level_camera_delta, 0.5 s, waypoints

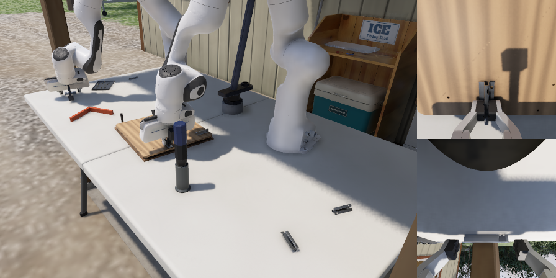R -732 568 1557, -23 82 52, -91 0 -40, 72. L -148 546 979, -11 98 18, 83 -1 56, 5. Camera 587, 0 48 88, 100 0 0

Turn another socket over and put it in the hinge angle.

R500502500500500500460 L500505500500500500495
